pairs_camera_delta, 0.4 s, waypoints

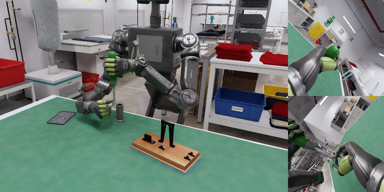R -132 35 1068, 98 -19 -7, 0 33 -94, 0, tips 18 39 107, 21 51 108, 7 45 63, -10 43 57, -21 41 51. L -201 -150 993, -99 -2 -16, -15 -23 96, 0, tips 36 -63 103, 20 -36 70, 6 -35 70, -9 -30 67, -21 -29 65. Base. Camera 562, 1 -93 -36

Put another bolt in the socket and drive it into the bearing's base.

R: position x=+0 y=-2 z=+0 thumb thumb_x=+1 thumb_y=+4 thumb_z=-3 index index_x=+0 index_y=-5 index_z=-3 middle middle_x=+0 middle_y=+0 middle_z=+0 ring ring_x=+0 ring_y=+0 ring_z=+0 little little_x=+0 little_y=+0 little_z=+0 | L: position x=+0 y=-1 z=+0 rotation rx=+0.0 ry=+0.1 rz=-0.3 thumb thumb_x=-1 thumb_y=-3 thumb_z=-2 index index_x=+1 index_y=-9 index_z=-13 middle middle_x=+0 middle_y=-10 middle_z=-15 ring ring_x=-2 ring_y=-12 ring_z=-17 little little_x=+0 little_y=-10 little_z=-18 | base forward=+0 left=+0 turn_left=+0.0
